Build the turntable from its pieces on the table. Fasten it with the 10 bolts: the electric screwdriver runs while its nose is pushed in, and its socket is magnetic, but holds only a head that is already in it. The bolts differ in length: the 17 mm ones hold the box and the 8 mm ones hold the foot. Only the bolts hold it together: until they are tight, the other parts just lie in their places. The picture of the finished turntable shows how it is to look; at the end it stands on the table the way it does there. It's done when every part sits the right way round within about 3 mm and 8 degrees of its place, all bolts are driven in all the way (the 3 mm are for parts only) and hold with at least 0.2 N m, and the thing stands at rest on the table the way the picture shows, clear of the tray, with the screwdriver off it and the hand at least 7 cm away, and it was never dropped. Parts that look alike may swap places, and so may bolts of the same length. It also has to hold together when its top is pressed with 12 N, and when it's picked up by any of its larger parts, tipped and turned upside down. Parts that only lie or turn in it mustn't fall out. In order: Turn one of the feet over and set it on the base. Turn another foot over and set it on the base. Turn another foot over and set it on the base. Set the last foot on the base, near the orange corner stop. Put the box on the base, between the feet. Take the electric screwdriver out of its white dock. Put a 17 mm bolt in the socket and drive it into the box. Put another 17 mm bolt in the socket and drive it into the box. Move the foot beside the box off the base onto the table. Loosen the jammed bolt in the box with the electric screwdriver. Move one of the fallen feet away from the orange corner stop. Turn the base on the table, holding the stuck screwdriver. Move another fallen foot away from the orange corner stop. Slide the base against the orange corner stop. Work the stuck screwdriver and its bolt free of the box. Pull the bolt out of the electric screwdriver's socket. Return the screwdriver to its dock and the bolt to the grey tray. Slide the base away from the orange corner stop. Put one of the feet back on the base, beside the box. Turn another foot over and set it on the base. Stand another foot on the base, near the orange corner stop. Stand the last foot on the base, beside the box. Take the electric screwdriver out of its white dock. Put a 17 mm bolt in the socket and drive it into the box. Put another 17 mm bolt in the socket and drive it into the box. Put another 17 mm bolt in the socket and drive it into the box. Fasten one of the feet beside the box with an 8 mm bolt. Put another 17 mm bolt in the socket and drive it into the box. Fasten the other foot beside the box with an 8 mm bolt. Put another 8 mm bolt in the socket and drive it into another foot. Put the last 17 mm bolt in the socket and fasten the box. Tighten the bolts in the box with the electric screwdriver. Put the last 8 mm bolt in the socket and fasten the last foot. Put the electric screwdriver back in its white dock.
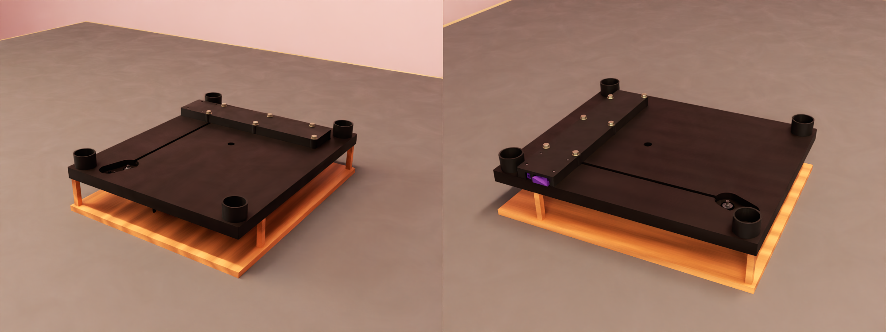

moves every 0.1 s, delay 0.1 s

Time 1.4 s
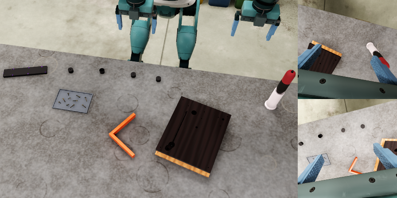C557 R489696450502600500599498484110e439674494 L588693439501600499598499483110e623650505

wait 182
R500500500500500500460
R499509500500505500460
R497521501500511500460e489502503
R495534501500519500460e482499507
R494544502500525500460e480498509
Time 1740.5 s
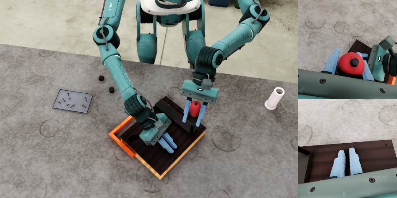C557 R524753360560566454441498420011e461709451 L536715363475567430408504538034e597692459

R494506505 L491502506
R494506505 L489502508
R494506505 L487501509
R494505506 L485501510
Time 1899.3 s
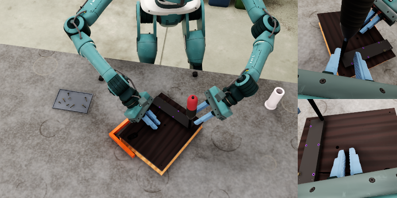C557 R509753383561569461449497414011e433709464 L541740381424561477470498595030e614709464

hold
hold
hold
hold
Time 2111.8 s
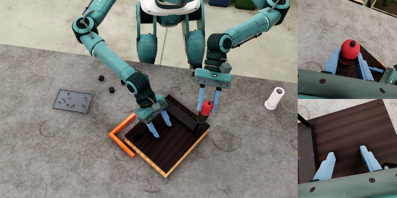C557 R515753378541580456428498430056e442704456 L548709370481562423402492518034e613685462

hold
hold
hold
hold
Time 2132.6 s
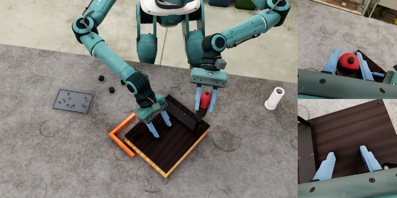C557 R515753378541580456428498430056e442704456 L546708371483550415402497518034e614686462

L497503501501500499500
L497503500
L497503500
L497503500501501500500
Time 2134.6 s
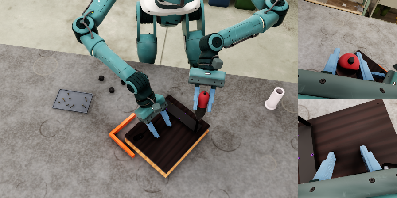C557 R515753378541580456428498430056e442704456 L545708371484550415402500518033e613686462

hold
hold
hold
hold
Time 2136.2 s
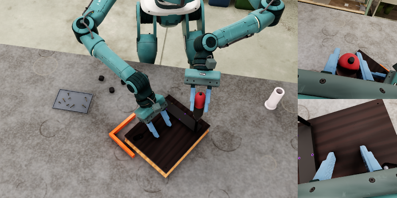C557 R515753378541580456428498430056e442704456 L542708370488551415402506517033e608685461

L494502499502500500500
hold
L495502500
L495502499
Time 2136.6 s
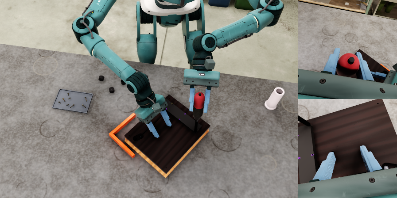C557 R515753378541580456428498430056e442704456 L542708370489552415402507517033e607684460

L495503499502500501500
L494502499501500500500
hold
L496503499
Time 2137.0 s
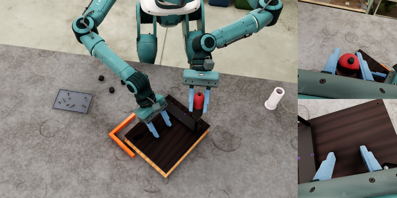C557 R515753378541580456428498430056e442704456 L541708370490553416402508517034e606684460

hold
hold
hold
L496502500
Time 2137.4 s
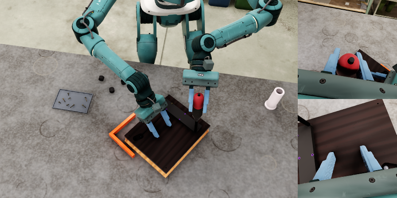C557 R515753378541580456428498430056e442704456 L541708370490553416402509517033e606684460

hold
hold
hold
hold
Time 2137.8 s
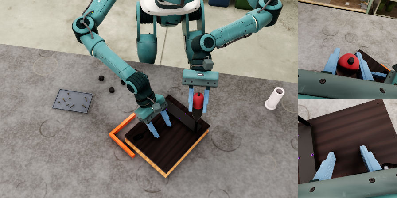C557 R515753378541580456428498430056e442704456 L541708370490553416402508517034e606684460

hold
hold
hold
hold
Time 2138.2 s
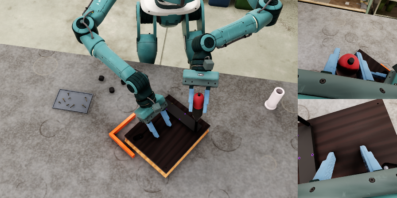C557 R515753378541580456428498430056e442704456 L541708370490553416402508517033e606684460

hold
hold
hold
hold
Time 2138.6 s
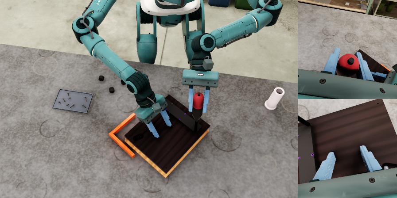C557 R515753378541580456428498430056e442704456 L541708370490553416402508517034e606684460

hold
hold
hold
hold
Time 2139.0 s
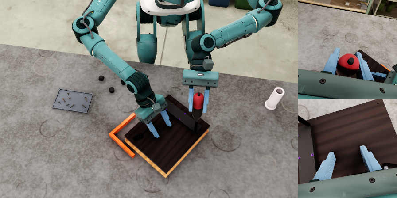C557 R515753378541580456428498430056e442704456 L541708370490552415402509517033e606684460

hold
L496503499502500501500
L495504497503500501500
L495504496503500500500
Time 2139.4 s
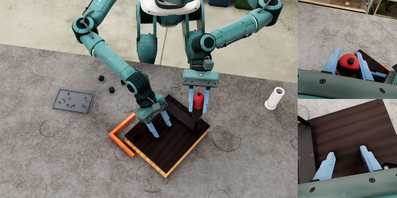C557 R515753378541580456428498430056e442704456 L541708370490553416402509517033e606684460

L494503496503500500500
L494503495504500500500
L494503494504500500500
L494503495
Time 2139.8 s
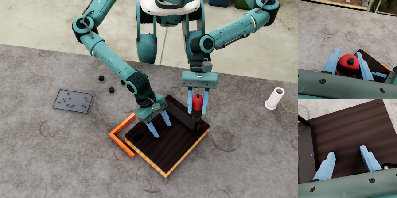C557 R515753378541580456428498430056e442704456 L540709368491556418402510517034e602683460

L495503496502500501500
hold
L496503497502500501500
L496503496
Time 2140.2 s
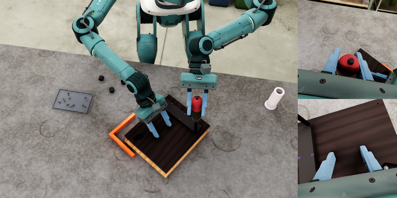C557 R515753378541580456428498430056e442704456 L540709367492558419402511517034e601683459

L496504496
L496503497
L496503497501500501500
hold
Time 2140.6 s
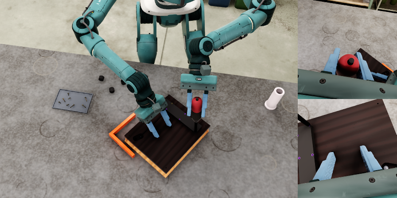C557 R515753378541580456428498430056e442704456 L540709366492558419402511517034e600683459

L497503497502501501500
hold
hold
hold
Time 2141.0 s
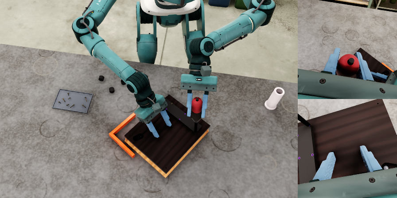C557 R515753378541580456428498430056e442704456 L540709366491560420402511518034e599683459

hold
hold
hold
hold
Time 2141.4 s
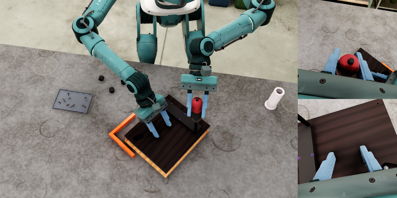C557 R515753378541580456428498430056e442704456 L540709366492560420402511518034e599683459

hold
hold
hold
hold
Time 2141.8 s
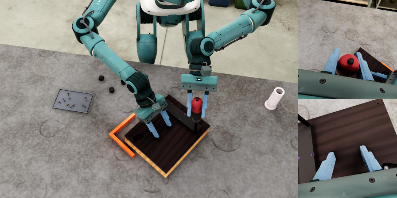C557 R515753378541580456428498430056e442704456 L540709366492560420402511518034e599683459

hold
hold
hold
hold
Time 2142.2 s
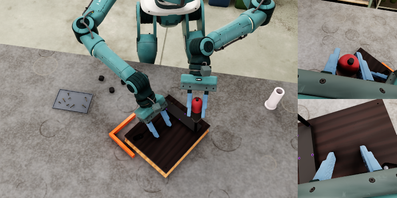C557 R515753378541580456428498430056e442704456 L540709366492560420402510518034e599683459

hold
hold
hold
hold
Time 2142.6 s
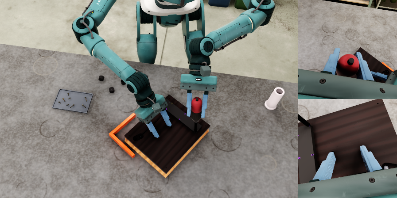C557 R515753378541580456428498430056e442704456 L540709366492560420402511518034e599683459

L497503497
hold
hold
L498503497501500501500
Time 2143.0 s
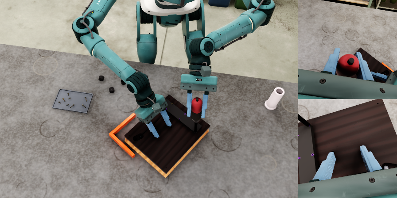C557 R515753378541580456428498430056e442704456 L540709366492560420402510518034e599683459

L499503495502500502500
L500503493502500502500
L500502492502499502500
L501502492503499502500
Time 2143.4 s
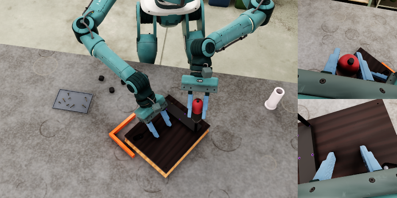C557 R515753378541580456428498430056e442704456 L540709364491562422402509518034e598683459

L501502492503500502500
L501502493
L500502494
L501502495
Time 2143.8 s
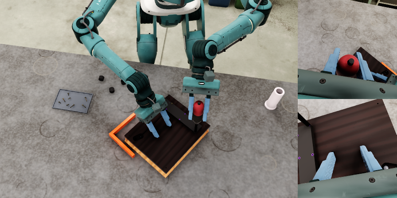C557 R515753378541580456428498430056e442704456 L541709363490565424402507518033e597683459

hold
L502502496500500501500
hold
L502502496500500501500
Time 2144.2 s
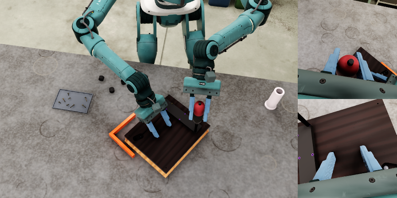C557 R515753378541580456428498430056e442704456 L541709363490565425402506519034e597683459

hold
L501502495
L502502495
hold
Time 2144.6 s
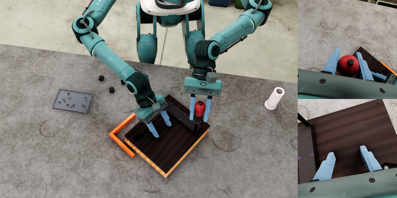C557 R515753378541580456428498430056e442704456 L541709362489566425402505518034e597683459

L501503496499500500500
hold
hold
hold
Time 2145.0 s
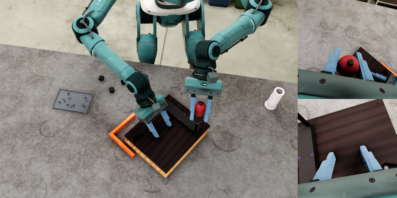C557 R515753378541580456428498430056e442704456 L542709362489566425402504519034e597683459

hold
hold
hold
hold
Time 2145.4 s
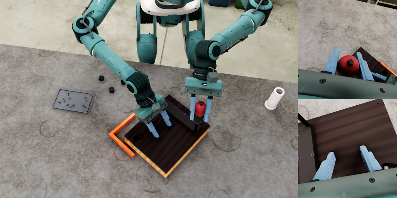C557 R515753378541580456428498430056e442704456 L542709362489566426402504519034e597683459

hold
hold
hold
hold
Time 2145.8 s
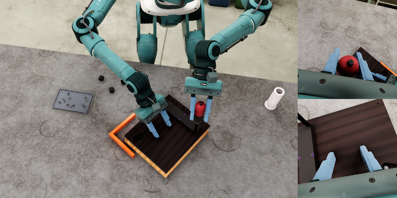C557 R515753378541580456428498430056e442704456 L542709362489566425402504518034e597683459

hold
hold
hold
hold
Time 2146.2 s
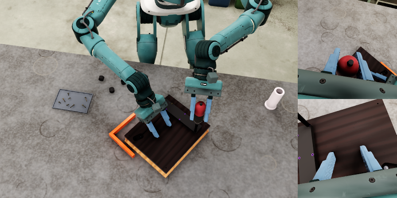C557 R515753378541580456428498430056e442704456 L542709362489566426402504519034e597683459

hold
hold
hold
hold
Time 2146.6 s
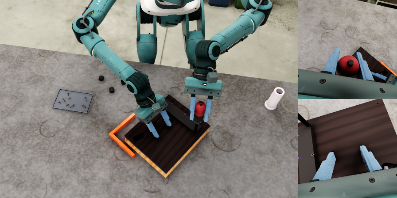C557 R515753378541580456428498430056e442704456 L542709362489566426402504519034e597683459

hold
L502503496500500500500
L504503495
L505503494500499501500
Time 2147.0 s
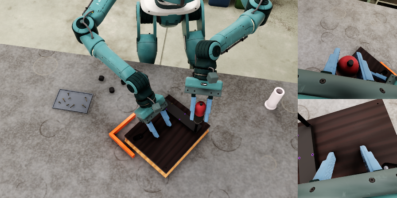C557 R515753378541580456428498430056e442704456 L542709362488566426402504519034e597683459

L505503494500499501500
L505502495499500501500
L507502495500500501500
L506503495500500501500
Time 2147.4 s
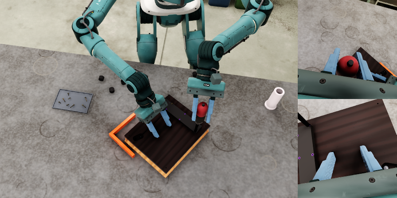C557 R515753378541580456428498430056e442704456 L543709362487567427402501518033e598683459

L505503496
hold
L504503496498499499500
L504503495
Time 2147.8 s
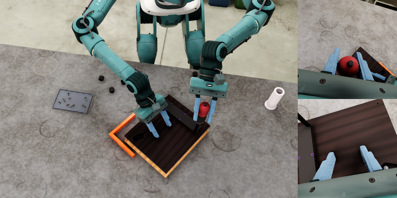C557 R515753378541580456428498430056e442704456 L544709362485567427402498518034e600684459

L504504495499500499500
L504503496
L504502496498500499500
L504502496
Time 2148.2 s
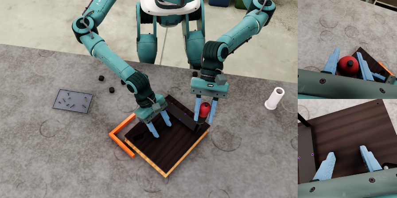C557 R515753378541580456428498430056e442704456 L545709362485567427402497518034e600684459

L504503496
hold
L503503495
hold
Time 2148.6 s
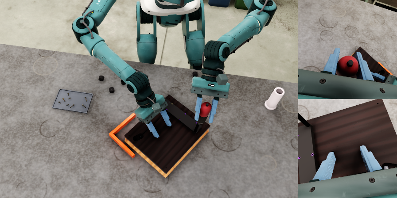C557 R515753378541580456428498430056e442704456 L545709362484567427402496518034e601684459

hold
L503502496498499498500
hold
L502503496
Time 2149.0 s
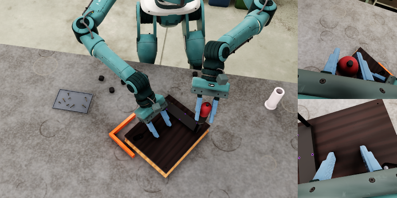C557 R515753378541580456428498430056e442704456 L545709362484567427402496518034e601684459

L502503496
hold
hold
hold
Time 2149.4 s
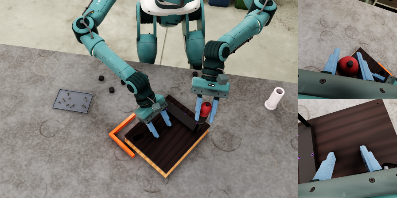C557 R515753378541580456428498430056e442704456 L545709362484566427402496518034e601684459

hold
hold
L502503496498500498500
L502504495
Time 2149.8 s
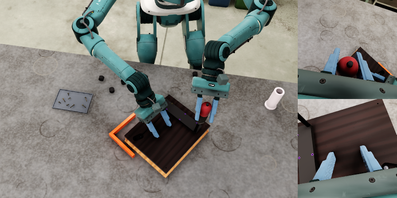C557 R515753378541580456428498430056e442704456 L545709362484567427402496518034e601684459

L502503496
L502503496
hold
hold
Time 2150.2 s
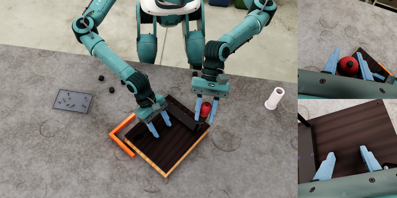C557 R515753378541580456428498430056e442704456 L545709362484567427402495518034e601684459

hold
hold
L503503496
L505503497498500499500
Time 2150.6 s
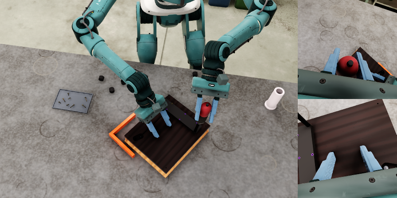C557 R515753378541580456428498430056e442704456 L545709362484566427402495518033e601684459

L507503498498500500500
L507502499497499500500
L507502499497500500500
L507502500497500500500
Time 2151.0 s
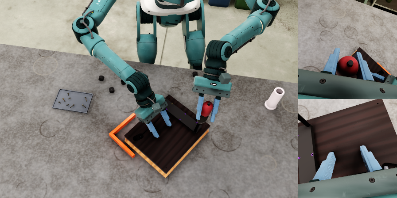C557 R515753378541580456428498430056e442704456 L547709363482565426402493518033e605685460

L507503500498500500500e510498502
L506503499498499499500
hold
L504503497
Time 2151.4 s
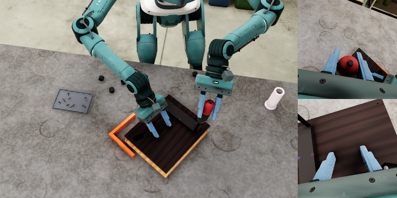C557 R515753378541580456428498430056e442704456 L548709364480563425402491518033e608685461

L504504497498499498500
L504503498
hold
L505503497499500498500
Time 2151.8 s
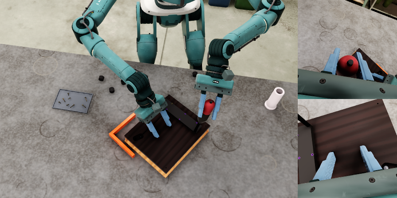C557 R515753378541580456428498430056e442704456 L548708364480562424402490518034e609685461

L505503498
L504503498498499498500
hold
L503503497
